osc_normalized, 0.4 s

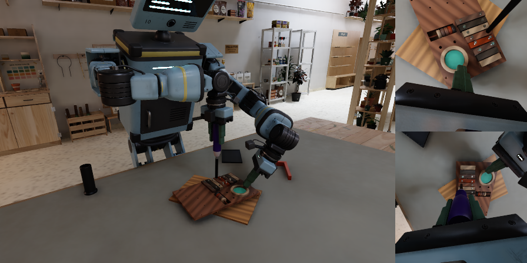R 427 20 192, -1 2 -100, 98 18 -1, 34. L 533 72 44, -34 -41 -85, -76 64 -1, 0. Base. Camera 1022 -445 472, -80 51 -31, 55 83 -3

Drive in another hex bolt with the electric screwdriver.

[-0.001, -0.004, -0.003, 0.000, 0.000, 0.000, 0.63, 0.000, 0.000, 0.000, 0.000, 0.000, 0.000, 1.00, 0.000, 0.000, 0.000]
